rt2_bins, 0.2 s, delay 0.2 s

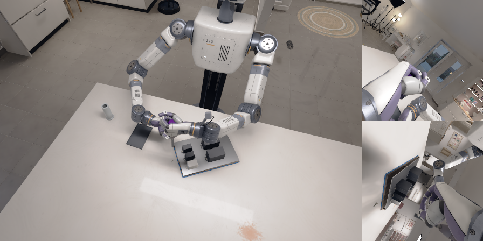R 577 -92 885, 68 71 -21, -72 69 0, 0, tips 18 42 106, 19 54 107, 7 44 67, -10 41 60, -22 41 54. L 587 -140 1091, -49 -87 0, -87 48 -13, 0, tips 36 -65 101, 20 -37 69, 5 -35 70, -9 -30 67, -21 -28 67. Base. Camera 1045 81 1784, -54 -16 -83, -30 95 2

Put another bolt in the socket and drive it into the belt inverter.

0 128 129 128 128 127 127 255 128 128 128 128 127 127 128 128 128 128 128 128 128 128 128 128 128 128 128 128 128 255 128 128 128 128 128 128 128 128 128 128 128 128 128 128 128 128 128 128
